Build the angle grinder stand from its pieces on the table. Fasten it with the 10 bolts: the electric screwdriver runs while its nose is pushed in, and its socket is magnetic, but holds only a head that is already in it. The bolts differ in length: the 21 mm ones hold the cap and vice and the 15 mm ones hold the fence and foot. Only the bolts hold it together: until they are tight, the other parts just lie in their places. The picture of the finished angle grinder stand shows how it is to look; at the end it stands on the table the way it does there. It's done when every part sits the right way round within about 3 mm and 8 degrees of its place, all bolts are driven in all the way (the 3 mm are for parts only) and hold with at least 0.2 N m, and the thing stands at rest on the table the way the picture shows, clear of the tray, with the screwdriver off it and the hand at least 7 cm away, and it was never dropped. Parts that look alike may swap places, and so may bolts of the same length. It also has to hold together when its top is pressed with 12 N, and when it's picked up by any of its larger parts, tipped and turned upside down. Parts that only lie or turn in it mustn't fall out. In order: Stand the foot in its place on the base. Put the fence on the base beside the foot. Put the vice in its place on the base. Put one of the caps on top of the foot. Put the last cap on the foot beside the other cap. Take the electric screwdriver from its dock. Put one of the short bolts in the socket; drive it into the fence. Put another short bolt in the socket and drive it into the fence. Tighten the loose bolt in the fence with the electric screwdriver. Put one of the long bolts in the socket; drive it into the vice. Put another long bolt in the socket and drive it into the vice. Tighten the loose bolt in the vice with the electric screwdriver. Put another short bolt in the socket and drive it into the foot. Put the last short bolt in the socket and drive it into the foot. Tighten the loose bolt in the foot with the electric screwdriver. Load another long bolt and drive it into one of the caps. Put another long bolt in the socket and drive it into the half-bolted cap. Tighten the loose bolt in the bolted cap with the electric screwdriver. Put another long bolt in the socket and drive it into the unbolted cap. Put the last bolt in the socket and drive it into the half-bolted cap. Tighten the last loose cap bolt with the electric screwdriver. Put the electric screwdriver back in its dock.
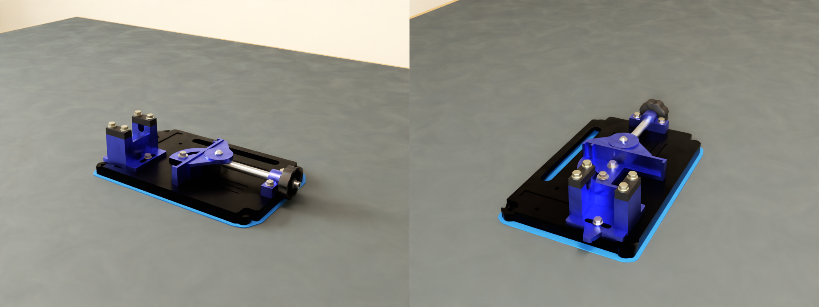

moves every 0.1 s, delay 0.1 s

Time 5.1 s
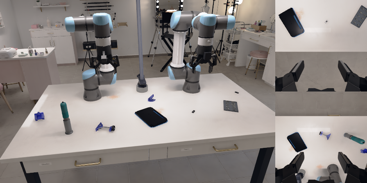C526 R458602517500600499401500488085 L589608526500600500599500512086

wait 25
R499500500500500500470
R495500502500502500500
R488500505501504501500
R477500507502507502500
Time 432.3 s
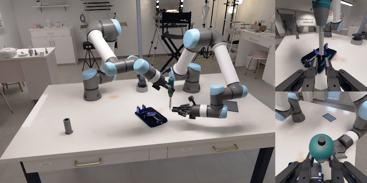C526 R550639543564567539553499415035 L558673540409516539539500592035

R476499509 L533481483493500485520
R467499513 L537477482491500481500
R463499515 L538475482490501479500
R462501516 L540473482489501477500
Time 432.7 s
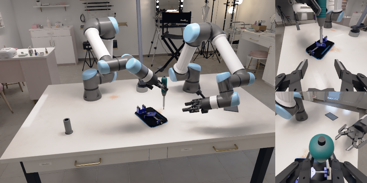C526 R538639548564566539553499415035 L574665533416540536539500592070

R461501517 L541472482489500477500
R460500518 L541473481489500477500
R461500518 L537477483490500479500
R461499518 L531480485492500482500
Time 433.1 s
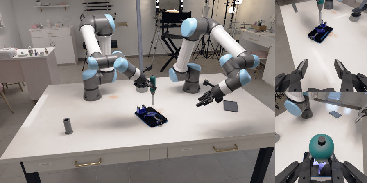C526 R519640555564566538552498415035 L593652525437573526539500592070

R461499518 L521486490494500487500
R463501517 L512492494496501492500
R470505514 L504497497
R478508510 L501500499
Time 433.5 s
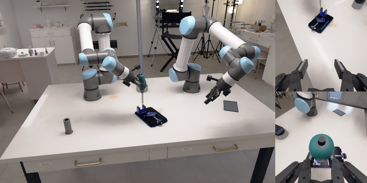C526 R504641562564566538552498415035 L600648522447582522539500592070

R488508506
R496507502
hold
R500501499
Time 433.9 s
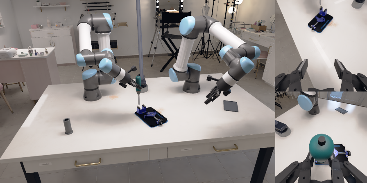C526 R500644563563567539553499415035 L600648522447582523540500592070

hold
hold
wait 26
R500500500
R500501500
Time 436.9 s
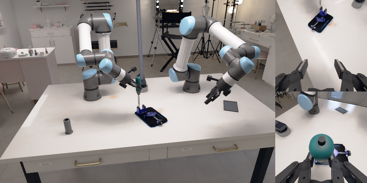C526 R500644563563567539553499415035 L600648522447582523540500592070

R500502500
R501502500
R500502500
R500502500
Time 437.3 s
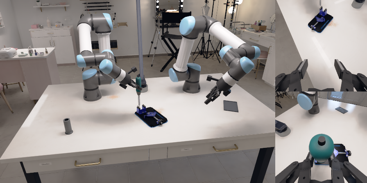C526 R501645563563567539553499415035 L600648522447582523540500592070

R500503500
R500503501
R499502500
R499502500
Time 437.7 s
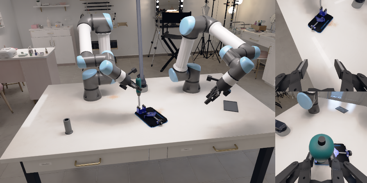C526 R501647563563567539553499415035 L600648522447582523540500592070

R500502500
R500502500
R499502499
R499502499
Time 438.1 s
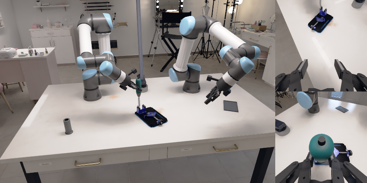C526 R500648563563567539553499415035 L600648522447582523540500592070

R500502500
R500502500
R500502500
R500499500
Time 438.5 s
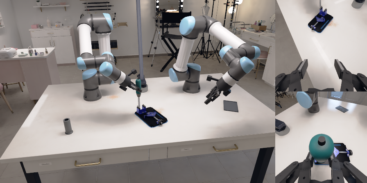C526 R500649563564567539553499415035 L600648522447582523540500592070

R500499500
hold
hold
hold
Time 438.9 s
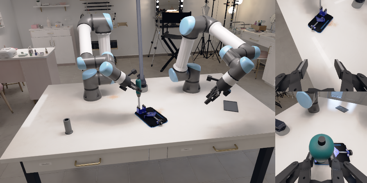C526 R500648563563567539553499415035 L600648522447582523540500592070

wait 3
R499501500
R499502500
R500503500
R500503500
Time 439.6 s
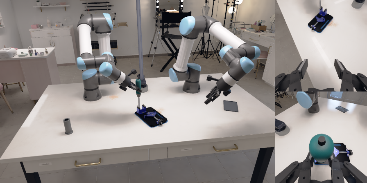C526 R500649563564566539553499415035 L600648522447582523540500592070

R500503500
hold
hold
R500503500
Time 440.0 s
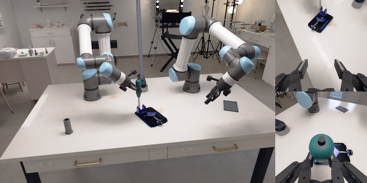C526 R500649563564566539553499415035 L600648522447582523540500592070

hold
hold
R500503501
hold
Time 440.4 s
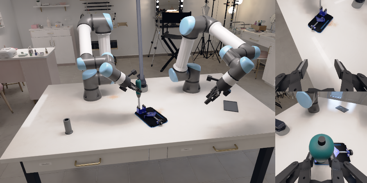C526 R500649563564566539553499415035 L600648522447582523540500592070

hold
R500503500
hold
R500503500
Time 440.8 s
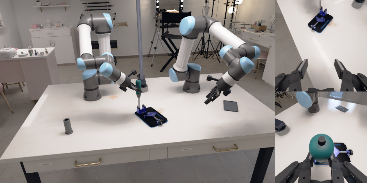C526 R500650563564566539553499415035 L600648522447582523540500592070

hold
R500503500
hold
R500503500
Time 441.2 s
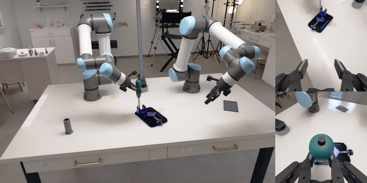C526 R500650563564566539553499415035 L600648522447582523540500592070

hold
R500503501
hold
R500503500
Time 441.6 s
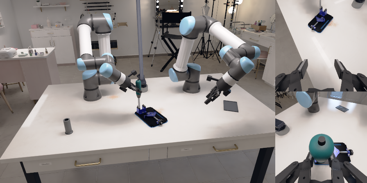C526 R500650563564566539553499415035 L600648522447582523540500592070

hold
hold
R500503501
hold
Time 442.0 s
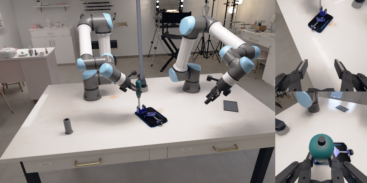C526 R500650563564566539553500415035 L600648522447582523540500592070

hold
R500503500
hold
R500503500
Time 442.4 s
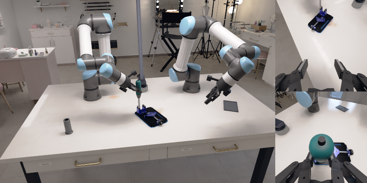C526 R500651563564566539553499415035 L600648522447582523540500592070

hold
R500503501
hold
hold
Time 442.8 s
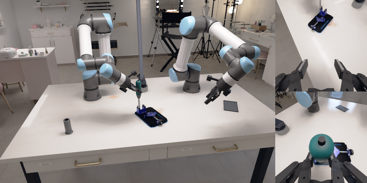C526 R500651563564566539553499415035 L600648522447582523540500592070

hold
R499503500
hold
hold
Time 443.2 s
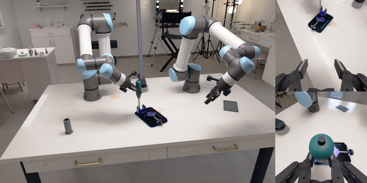C526 R500651563564566539553499415035 L600648522447582523540500592070

R500502500
R500499501
R500495501
R499489503
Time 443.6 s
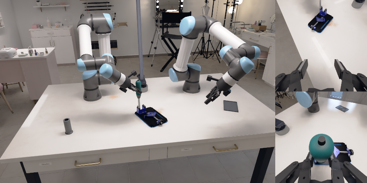C526 R500650563564566539553499415035 L600648522447582523540500592070

R498484504
R496486508
R495494511
R495501509
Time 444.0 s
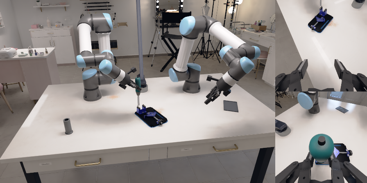C526 R499645566563567539553499415035 L600648522447582523540500592070

R497503503
R499502500
hold
hold
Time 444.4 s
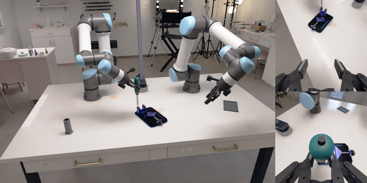C526 R498647567563567539553499415035 L600648522447582523540500592070

hold
hold
R500500500
hold
hold
hold
hold
hold
hold
hold
R500499500
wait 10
R500500500
R500502500
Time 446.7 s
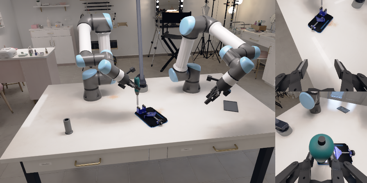C526 R498647567563567539553499415035 L600648522447582523540500592070

R500503500
R500504500
R500504500
R500504500
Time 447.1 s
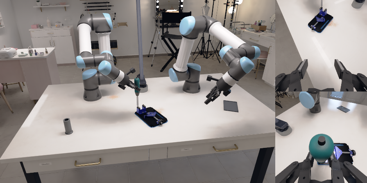C526 R498648567563567539553499415035 L600648522447582523540500592070

R500503500
R500504500
hold
hold
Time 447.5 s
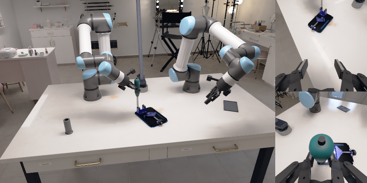C526 R498649567563567539553499415035 L600648522447582523540500592070

hold
R500502501
hold
R500502500
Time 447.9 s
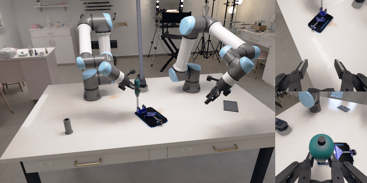C526 R498650567563567539553499415035 L600648522447582523540500592070

R500502500
R500503500
hold
hold
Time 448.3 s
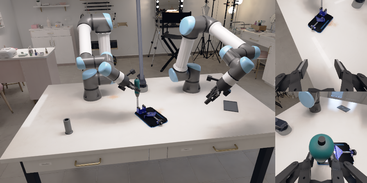C526 R498650567563567539553500415035 L600648522447582523540500592070

R500502501
R500503501
hold
hold
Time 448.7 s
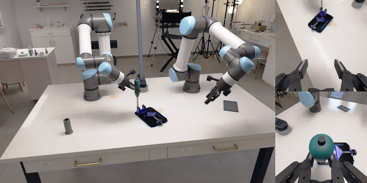C526 R498650567563567539553499415035 L600648522447582523540500592070

hold
R500503500
hold
hold
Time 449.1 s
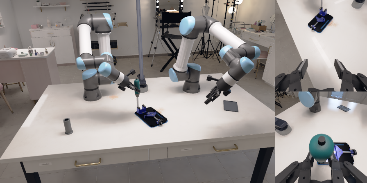C526 R498651567563567539553499415035 L600648522447582523540500592070

hold
hold
hold
hold
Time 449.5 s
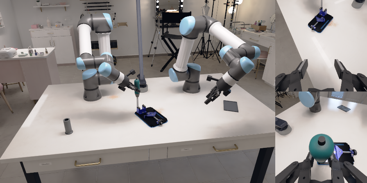C526 R498651567563567540554499416035 L600648522447582523540500592070

hold
hold
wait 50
R500503501
hold
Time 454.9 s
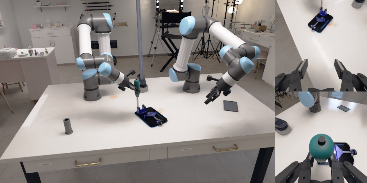C526 R498651567563567539553499415035 L600648522447582523540500592070

hold
R500503500
hold
hold
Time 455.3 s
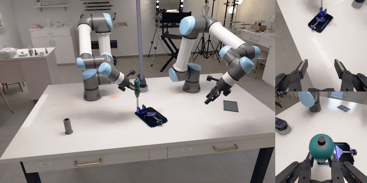C526 R498651567564567539553499415035 L600648522447582523540500592070

hold
hold
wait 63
R500499500
R500495500
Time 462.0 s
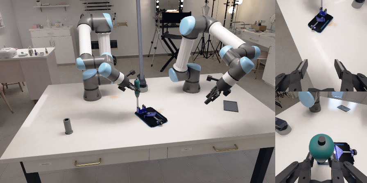C526 R498651567564567539553499415035 L600648522447582523540500592070

R498489499
R495482498500501500500
R485479494500502501500
R476483490500503500500
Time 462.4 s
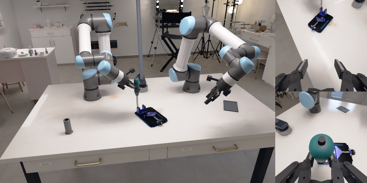C526 R497647567564567539552499415035 L600648522447582523540500592070

R466488486501503500500
R459492483501504500500
R456494481500505500500
R456495481500505500500
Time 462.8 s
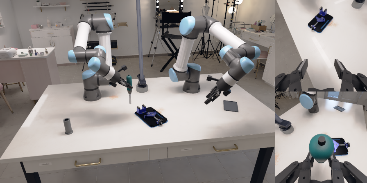C526 R481641560567566534546499411035 L600648522447582523540500592070

R455496481501504501500
R454496481501504501500
R454496481500505501500
R453496481500505500500
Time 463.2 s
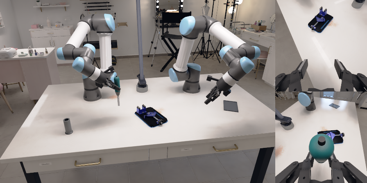C526 R462639551569567529540499408035 L600648522447582523540500592070

R454496481501505500500
R454496480501505500500
R452496480500505501500
R452497480500505500500
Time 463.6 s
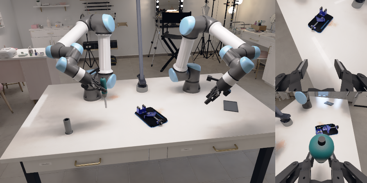C526 R443637542571567523532499405035 L600648522447582523540500592070

R453497480500505500500
R454498480501505500500
R455498480501505500500
R454498481500505500500
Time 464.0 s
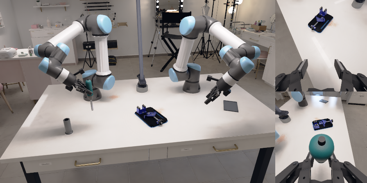C526 R425636533572567518525499403035 L600648522447582523540500592070

R454496481500505500500
R454495480500505500500
R455497481500504500500
R460499484500504500500
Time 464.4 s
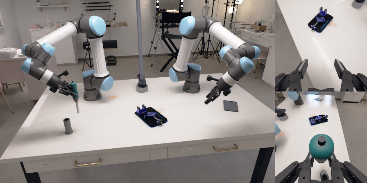C526 R405635524573567513517499402035 L600648522447582523540500592070

R468502488500504500500
R478505492500503500500
R489506495
R497505498
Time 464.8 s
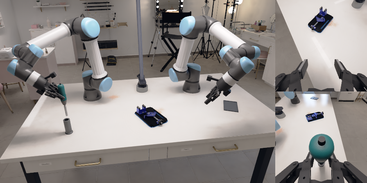C526 R391636518574567509512499401035 L600648522447582523540500592070

R500502500
hold
hold
hold
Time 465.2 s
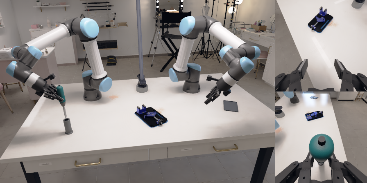C526 R391637518574567509512499401035 L600648522447582523540500592070

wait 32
R500500500
R500503499
R500506499
R500509500
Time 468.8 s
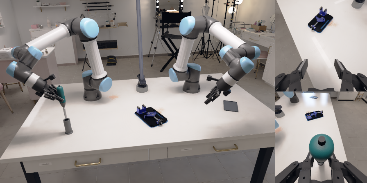C526 R391638517574567509512499401035 L600648522447582523540500592070

R500513501
R500519500
R500522500
R500524501
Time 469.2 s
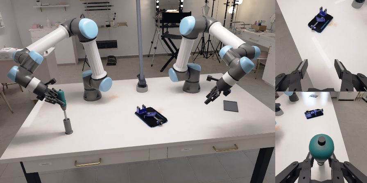C526 R391646517574567509512500401035 L600648522447582523540500592070

R499525501
R500525501
R500522500
R500516500
